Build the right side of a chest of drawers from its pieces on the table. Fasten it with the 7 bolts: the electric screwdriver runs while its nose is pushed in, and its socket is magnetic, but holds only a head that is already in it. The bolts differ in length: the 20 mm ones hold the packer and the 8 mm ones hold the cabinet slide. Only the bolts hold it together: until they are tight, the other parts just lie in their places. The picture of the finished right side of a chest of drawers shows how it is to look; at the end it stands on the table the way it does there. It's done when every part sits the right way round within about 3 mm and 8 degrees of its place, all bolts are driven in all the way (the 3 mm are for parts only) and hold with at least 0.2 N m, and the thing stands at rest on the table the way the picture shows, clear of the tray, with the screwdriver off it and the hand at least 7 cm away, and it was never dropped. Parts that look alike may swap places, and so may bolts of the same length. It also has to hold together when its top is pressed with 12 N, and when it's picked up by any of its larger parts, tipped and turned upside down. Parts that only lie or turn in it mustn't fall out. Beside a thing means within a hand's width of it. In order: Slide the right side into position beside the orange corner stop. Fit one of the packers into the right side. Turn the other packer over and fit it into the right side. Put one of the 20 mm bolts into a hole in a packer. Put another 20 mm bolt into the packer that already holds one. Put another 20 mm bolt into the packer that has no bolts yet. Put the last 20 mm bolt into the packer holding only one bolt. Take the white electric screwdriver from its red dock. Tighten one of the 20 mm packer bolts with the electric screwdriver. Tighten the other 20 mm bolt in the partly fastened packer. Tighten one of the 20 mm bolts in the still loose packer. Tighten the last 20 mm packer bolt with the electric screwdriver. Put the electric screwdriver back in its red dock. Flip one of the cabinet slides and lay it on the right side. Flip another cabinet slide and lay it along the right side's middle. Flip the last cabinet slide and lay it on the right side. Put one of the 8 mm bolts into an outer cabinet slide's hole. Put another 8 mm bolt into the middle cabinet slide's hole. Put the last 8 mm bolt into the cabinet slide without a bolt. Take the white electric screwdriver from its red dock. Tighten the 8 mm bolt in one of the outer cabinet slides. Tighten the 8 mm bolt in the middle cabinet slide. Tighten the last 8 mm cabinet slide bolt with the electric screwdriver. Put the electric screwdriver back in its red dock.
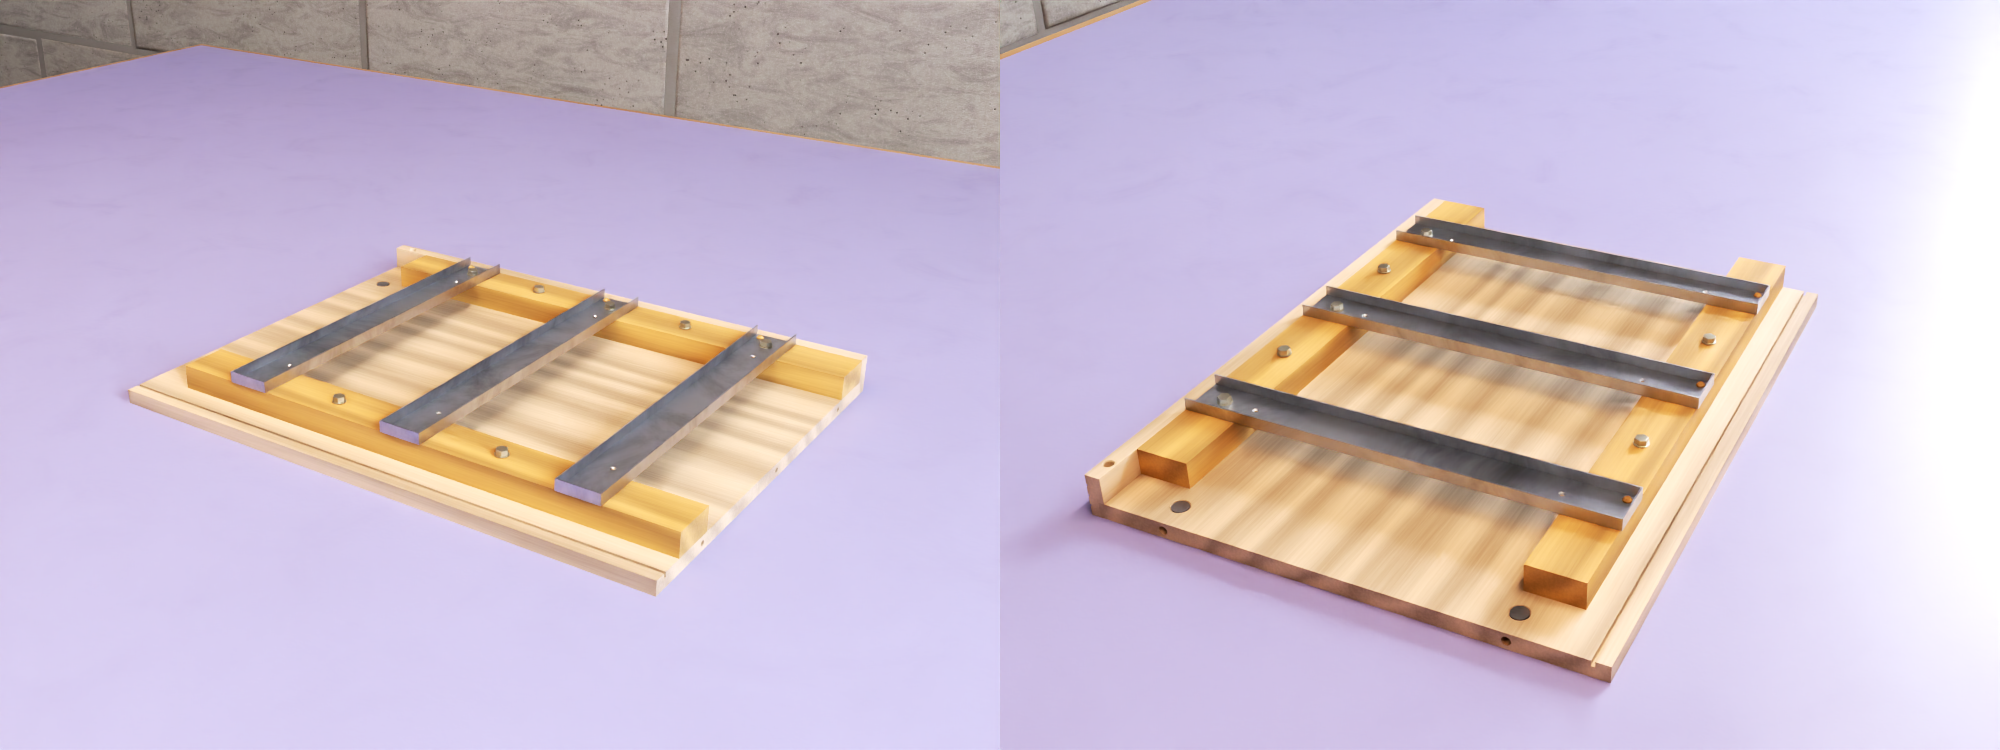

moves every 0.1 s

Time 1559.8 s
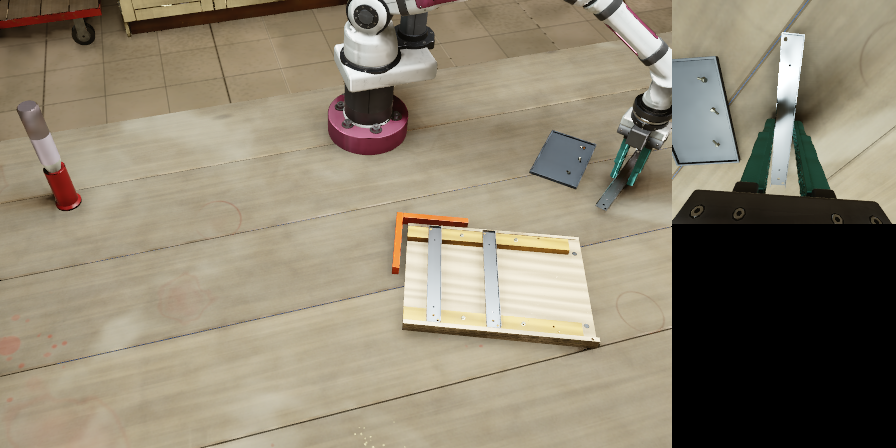C547 R635721483501600501578500437023

R499477499500499500500
R496479495500498500500
R491483489500497500500
R485488482500496501500
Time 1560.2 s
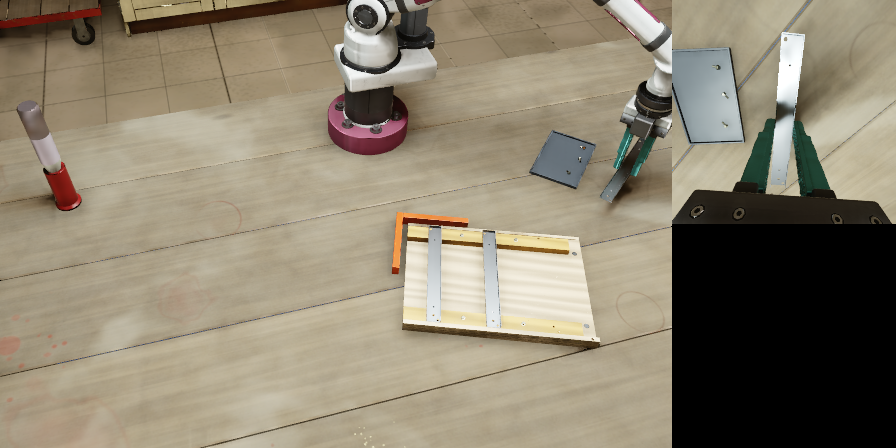C547 R633713480502600500580499440023

R480493474500494501500
R476496469500493501500
R472498465500491501500
R470499463499490500500
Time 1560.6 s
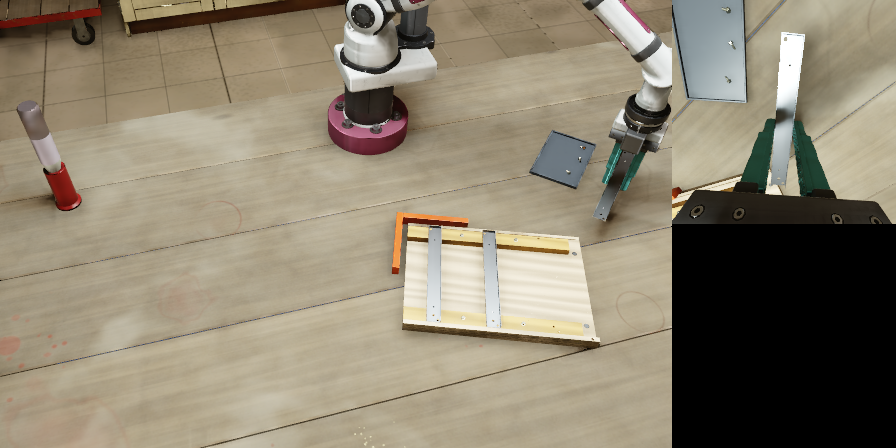C547 R623712467501600501586500449023

R469500461499490500500
R470500460499490501500
R470501461500490501500
R469502461500490501500
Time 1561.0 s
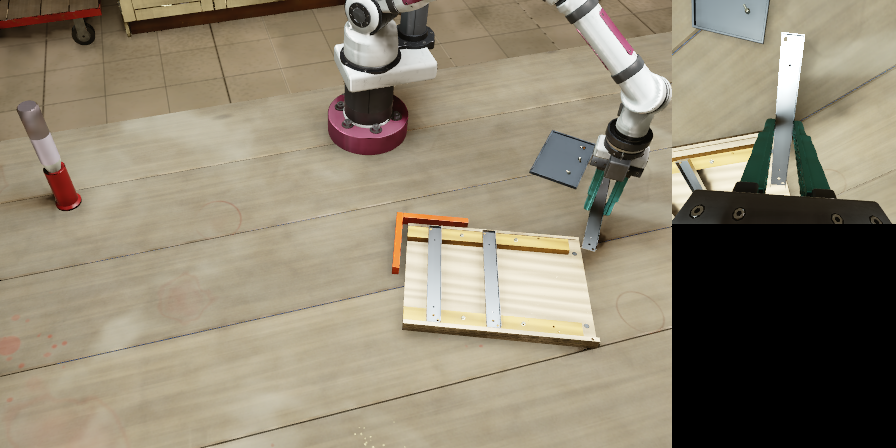C547 R610712451501600501593500462023

R468502461499490501500
R469503461499491501500
R469503461499491500500
R469503461499490500500
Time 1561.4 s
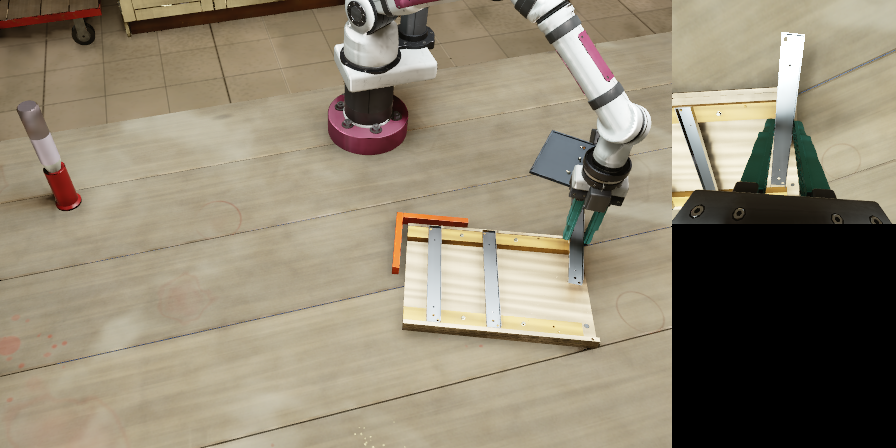C547 R597713435501600501597499475023

R469504462499490501500
R471505466499491501500
R476506472499493500500
R483507479500495500500
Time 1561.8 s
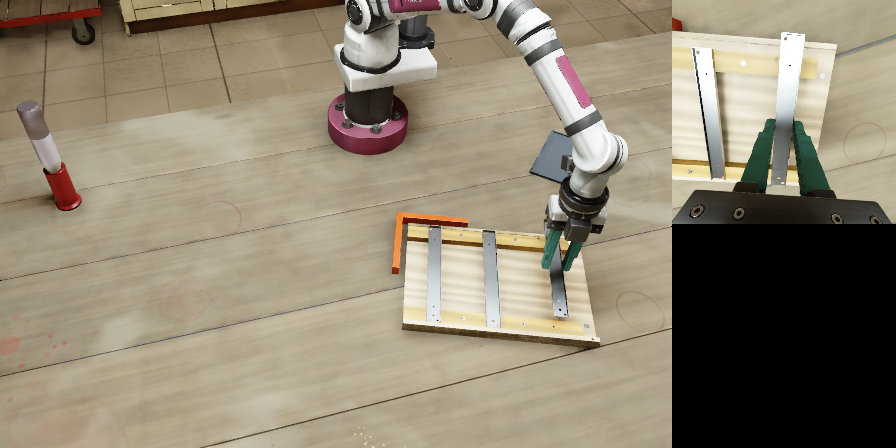C547 R586715422501600501599500487023

R490507487
R495505494499499501500
hold
hold
